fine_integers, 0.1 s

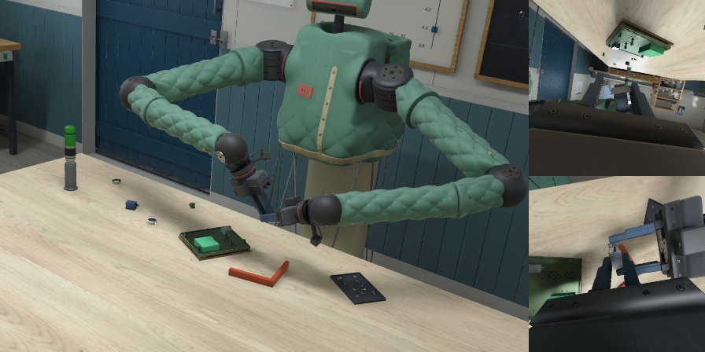R 648 159 161, -31 43 -85, 16 90 40, 20. L 639 174 147, -15 -90 -42, 99 -17 2, 47. Base. Camera 2083 1066 898, -79 -51 -35, -57 82 9
64792,15921,16064,-1209,-27259,-6166,1969,63914,17379,14721,16761,13953,-10558,4720,0,0,0

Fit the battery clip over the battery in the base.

64797,15949,16049,-1234,-27263,-6186,1541,63938,17355,14668,16754,13954,-10546,5820,-2,1,-2
